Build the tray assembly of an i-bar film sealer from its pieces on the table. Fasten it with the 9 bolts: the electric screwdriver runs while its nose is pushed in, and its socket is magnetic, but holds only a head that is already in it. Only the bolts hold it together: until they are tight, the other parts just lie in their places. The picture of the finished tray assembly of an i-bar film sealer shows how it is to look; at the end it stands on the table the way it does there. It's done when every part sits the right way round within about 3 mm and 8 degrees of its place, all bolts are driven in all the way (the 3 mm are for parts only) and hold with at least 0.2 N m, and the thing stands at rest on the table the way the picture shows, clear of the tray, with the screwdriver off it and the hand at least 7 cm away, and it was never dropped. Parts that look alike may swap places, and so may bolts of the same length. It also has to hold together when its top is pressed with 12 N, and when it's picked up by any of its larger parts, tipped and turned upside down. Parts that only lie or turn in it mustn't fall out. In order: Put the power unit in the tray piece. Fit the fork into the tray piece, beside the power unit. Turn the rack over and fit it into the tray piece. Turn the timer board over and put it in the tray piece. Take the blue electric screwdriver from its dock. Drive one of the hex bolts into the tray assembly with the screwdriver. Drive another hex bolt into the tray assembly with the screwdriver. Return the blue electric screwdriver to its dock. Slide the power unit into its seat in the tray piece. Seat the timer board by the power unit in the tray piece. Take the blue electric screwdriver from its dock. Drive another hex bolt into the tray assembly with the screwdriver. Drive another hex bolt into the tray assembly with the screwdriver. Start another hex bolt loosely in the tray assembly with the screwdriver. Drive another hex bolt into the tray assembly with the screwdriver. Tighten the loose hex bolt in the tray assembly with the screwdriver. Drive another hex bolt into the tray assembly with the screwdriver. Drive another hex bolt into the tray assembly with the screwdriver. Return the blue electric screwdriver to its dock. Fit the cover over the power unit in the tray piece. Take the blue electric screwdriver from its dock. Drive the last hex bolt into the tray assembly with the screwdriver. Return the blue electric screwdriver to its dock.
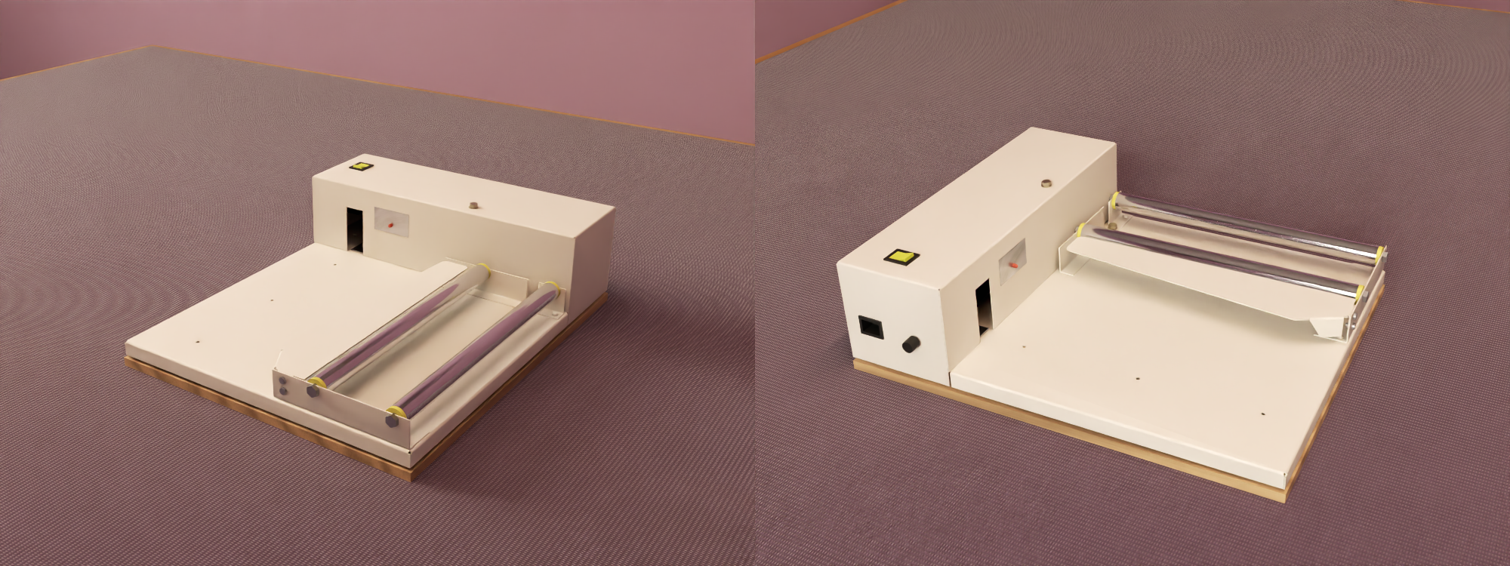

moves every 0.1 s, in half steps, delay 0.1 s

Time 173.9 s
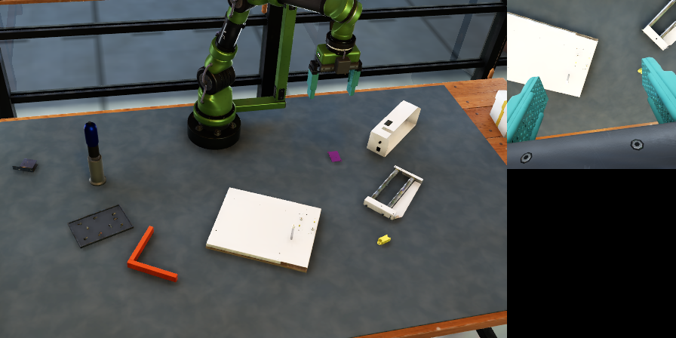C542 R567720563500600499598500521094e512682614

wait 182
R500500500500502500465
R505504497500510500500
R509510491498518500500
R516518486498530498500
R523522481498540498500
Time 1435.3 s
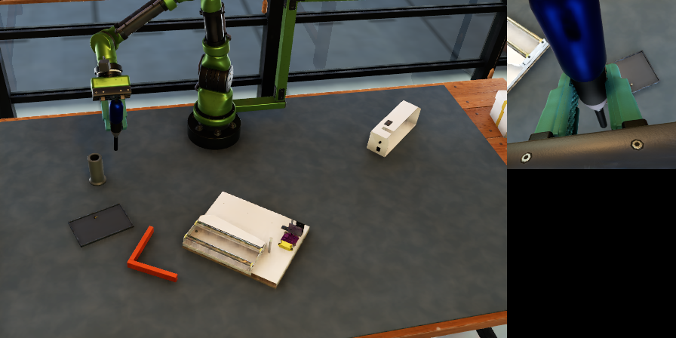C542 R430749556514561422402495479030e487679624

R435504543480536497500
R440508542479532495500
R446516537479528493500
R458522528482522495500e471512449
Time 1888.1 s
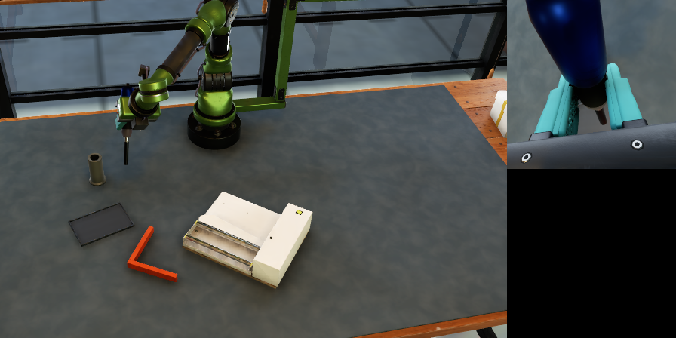C542 R435747559456577546586523545029e496685599

R428510536537466509500
R430510537537468509500
R434514535535472509500
R443520530533476507500
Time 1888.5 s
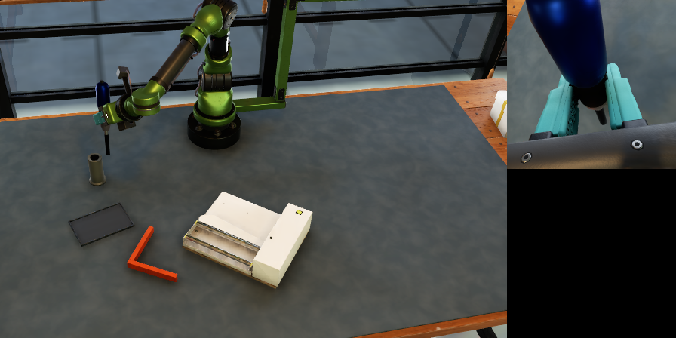C542 R419750567438560552570512570030e495686596

R459522520525482506500
R472524514518488505500
R485522508510494501500
R493520503504498501500
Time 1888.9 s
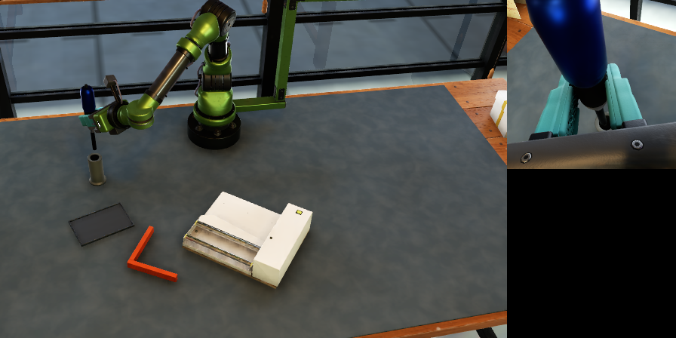C542 R411755572430548553561501579030e494688592

hold
hold
hold
R500500500
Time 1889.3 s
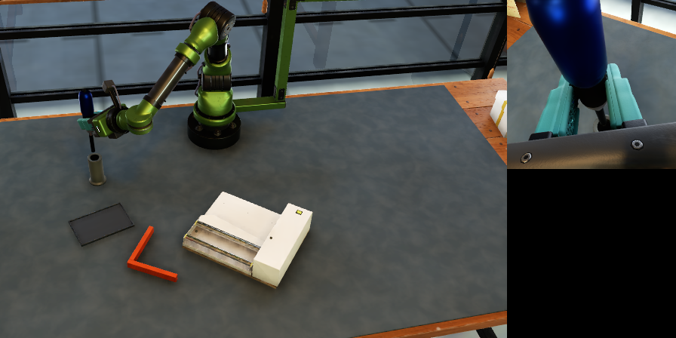C542 R410757572430548553561500580030e494689591

hold
hold
hold
hold
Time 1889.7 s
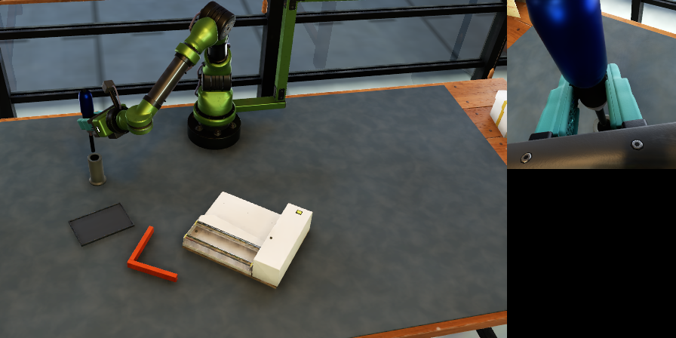C542 R410757572430548553561500580029e494689591

hold
hold
R500498500502500500500
hold
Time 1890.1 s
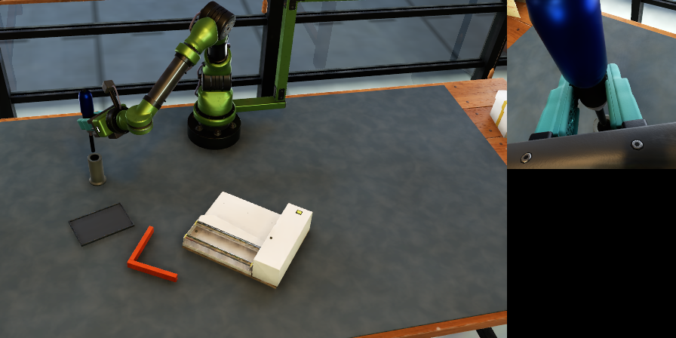C542 R410757572430548553561500580029e494689590

hold
hold
hold
hold
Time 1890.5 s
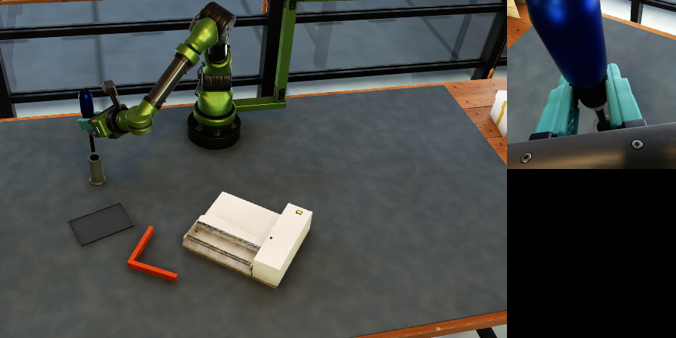C542 R410757572430547554561500580029e494689590

hold
hold
hold
hold
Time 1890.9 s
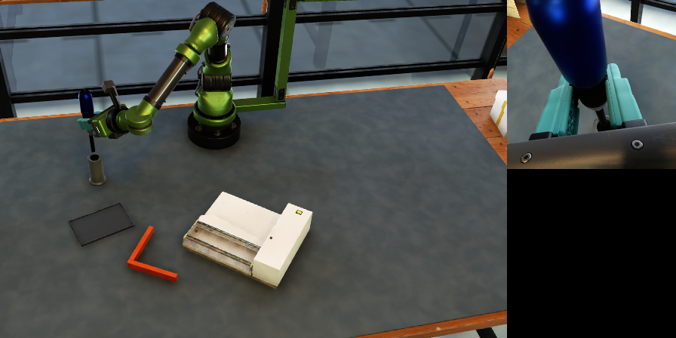C542 R410757572430547554561500580029e494689590

hold
hold
hold
hold
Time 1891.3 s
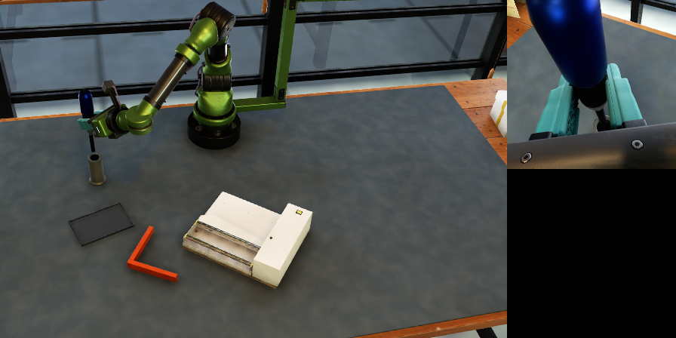C542 R410757572430547554561500580029e494689590

hold
hold
hold
hold
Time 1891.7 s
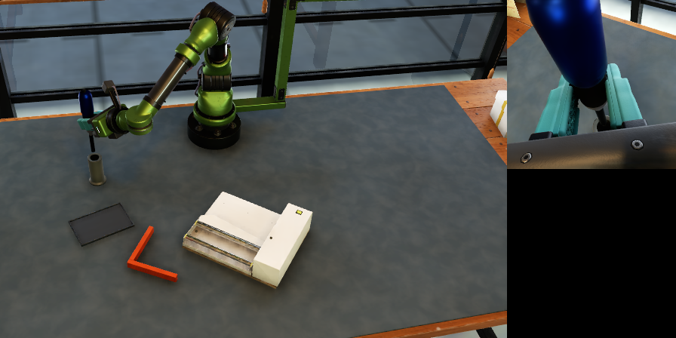C542 R410757572430547554561500580029e494689590

hold
hold
hold
R500502500
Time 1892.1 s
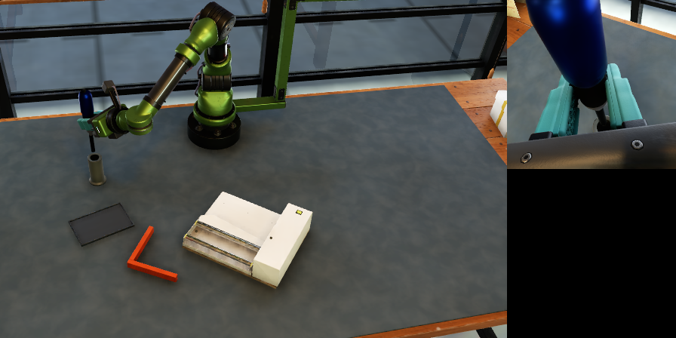C542 R410757572430547554561500580029e494689590

R500510500
R500520498
R500532498
R500542498
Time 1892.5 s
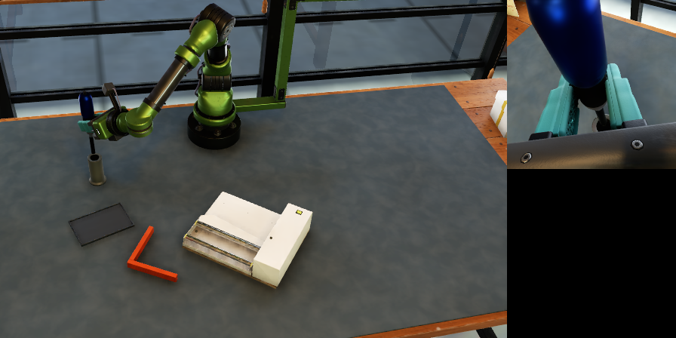C542 R410760571430547554561500580029e494690588

R500550500
R500552500
R502552500
R502550500
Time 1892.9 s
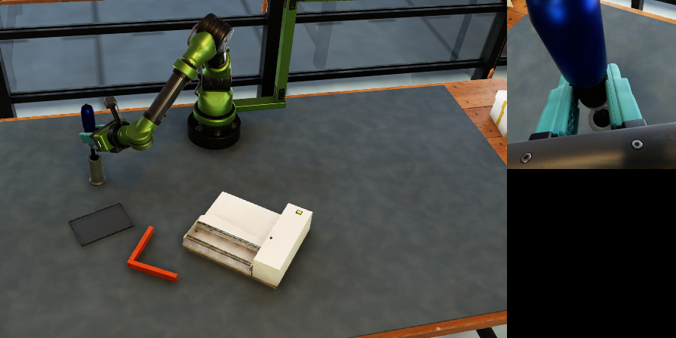C542 R410772571430547554561500580029e493695581

R502544500
R502534500
R502524500
R500518498
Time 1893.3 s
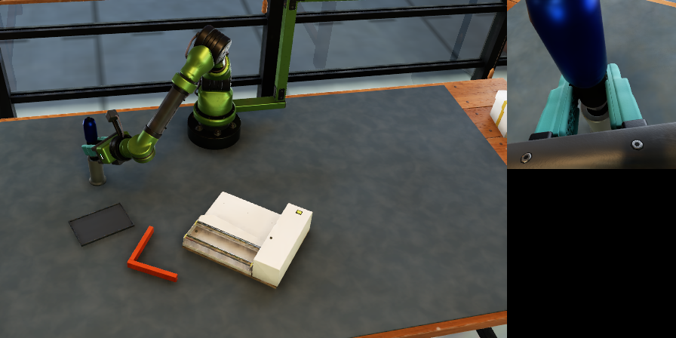C542 R410781572430547554561500579029e492699577

R500512498
R500508500500500500521
hold
hold
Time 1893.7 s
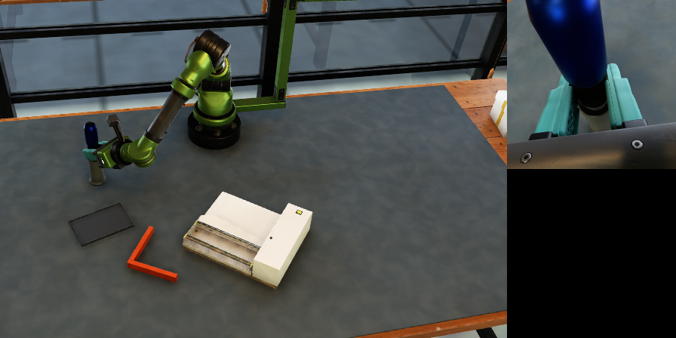C542 R411783571430547554561500579029e492700576

hold
hold
hold
hold
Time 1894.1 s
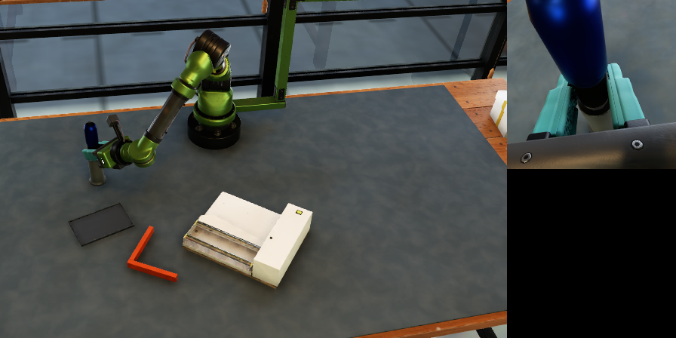C542 R410783571430547554561500580046e491700576

hold
R500500500
hold
hold
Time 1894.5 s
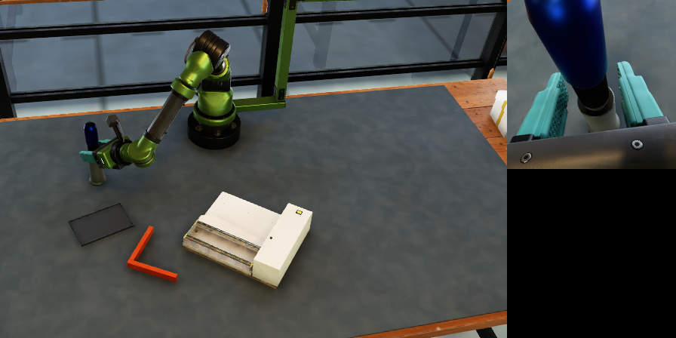C542 R410783571430547554561500580050e491700576

hold
hold
hold
hold
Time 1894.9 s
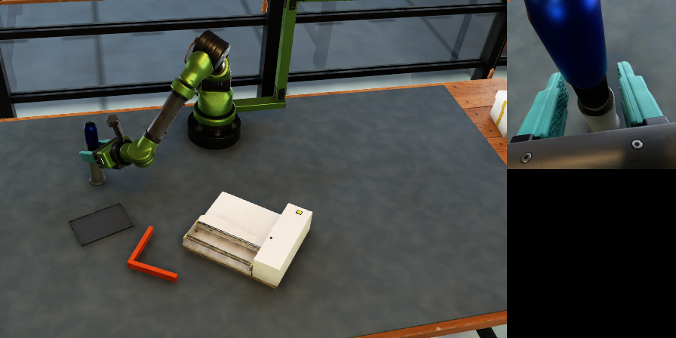C542 R410783571430547554561500580050e491700576

hold
hold
R505498497
R511494492
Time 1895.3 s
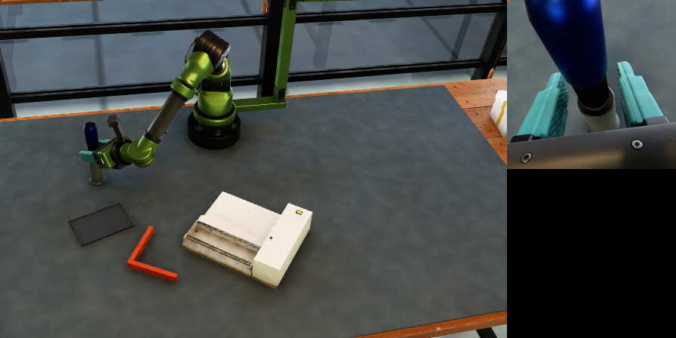C542 R411783571430547554561500580050e492700576

R518486484
R525480479
R529476478
R529470478
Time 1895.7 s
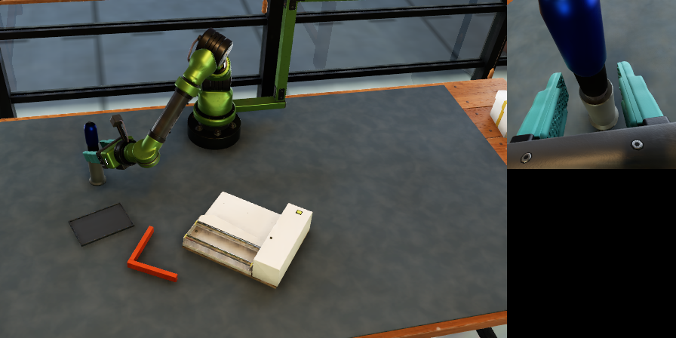C542 R415780568430547553561500580050e495698577

R525462479
R523454483
R518450488
R514450490
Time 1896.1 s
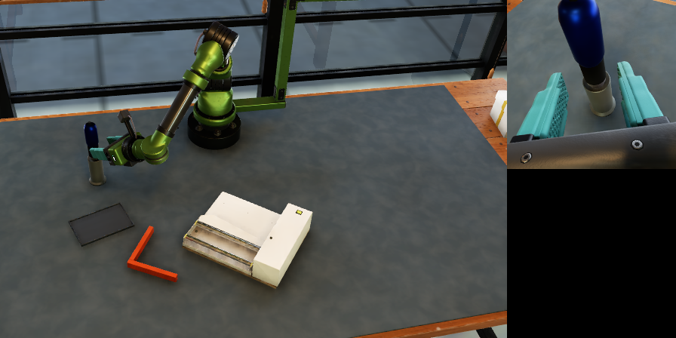C542 R421771564430547553560500580050e498694582

R509458491
R505470495
R503482496
hold
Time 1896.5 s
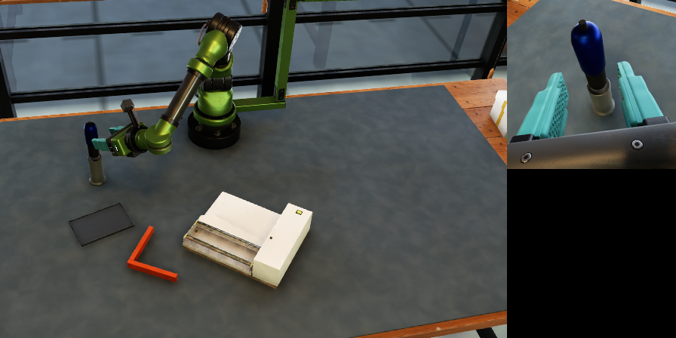C542 R423763562430547553561500580050e499692585

hold
hold
hold
hold
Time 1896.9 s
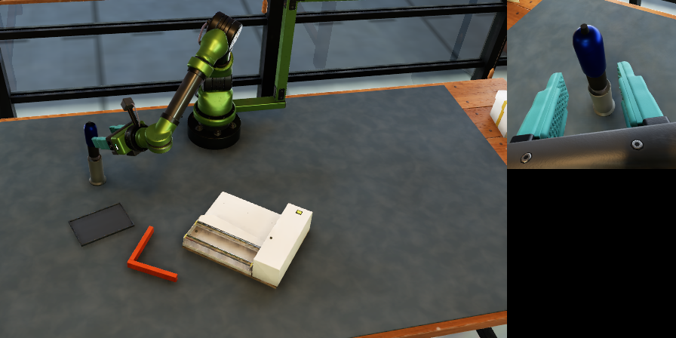C542 R423762562430547554561500580050e499692585

hold
hold
hold
hold
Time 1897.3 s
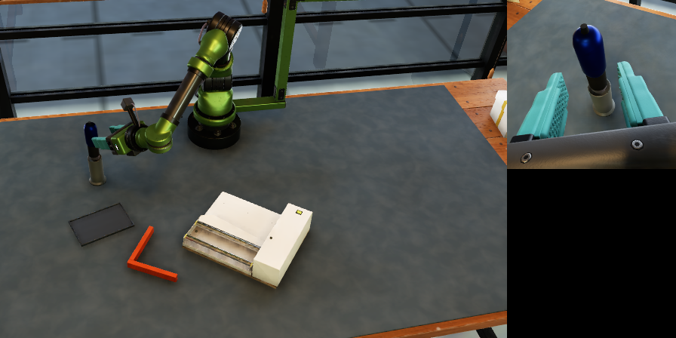C542 R423762562430547554561500580050e499692585

hold
hold
hold
hold
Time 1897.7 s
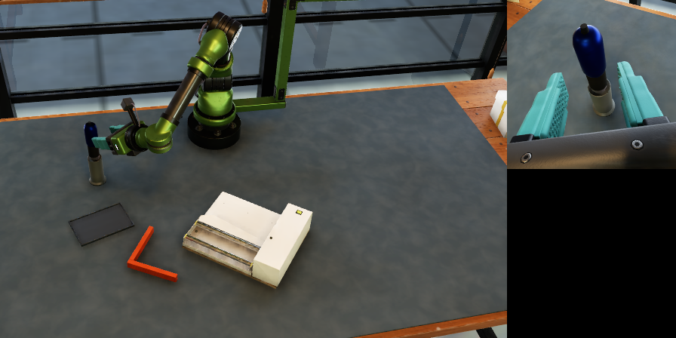C542 R423762562430547554561500580050e499692585

hold
hold
hold
hold
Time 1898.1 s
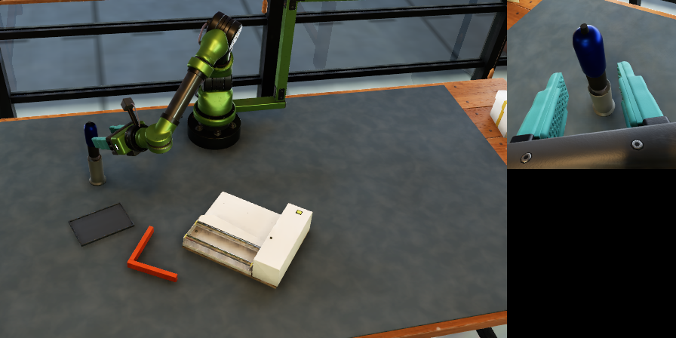C542 R423762562430547554561500580050e499692585

hold
hold
hold
hold
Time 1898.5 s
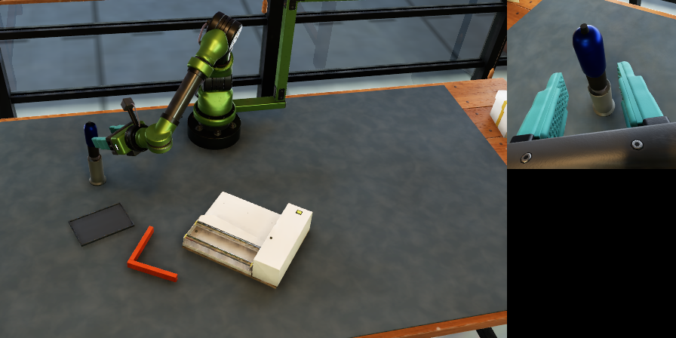C542 R423762562430547554561500580050e499692585

hold
hold
hold
hold
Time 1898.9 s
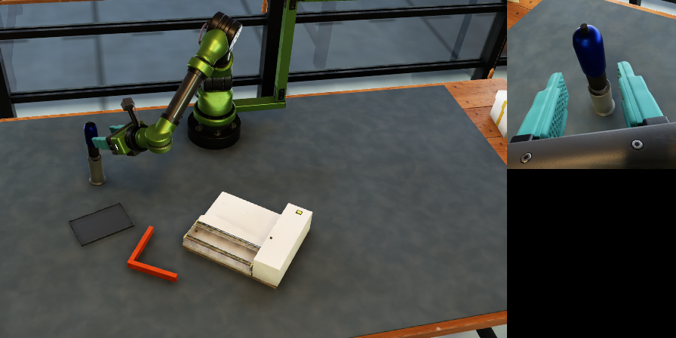C542 R423762562430547554561500580050e499692585

hold
hold
hold
hold
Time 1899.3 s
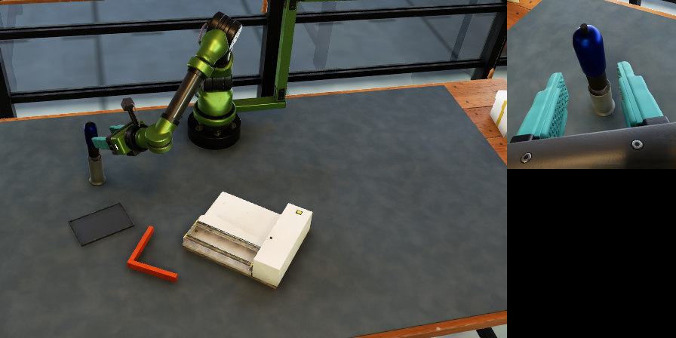C542 R423762562430547554561500580050e499692585

hold
hold
hold
hold
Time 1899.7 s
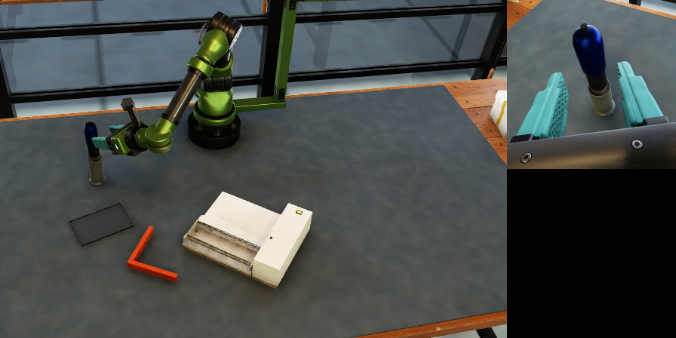C542 R423762562430547554561500580050e499692585

hold
hold
hold
hold
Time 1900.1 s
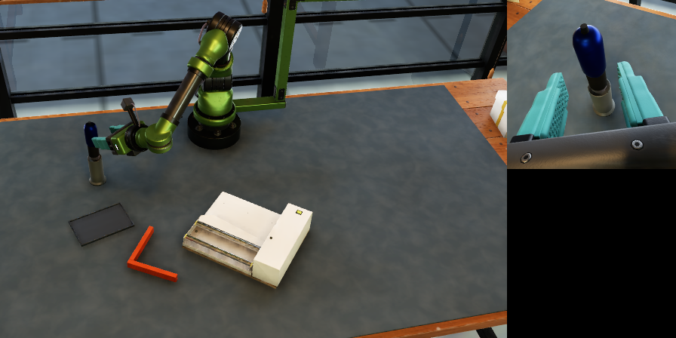C542 R423762562430547554561500580050e499692585

hold
hold
hold
hold
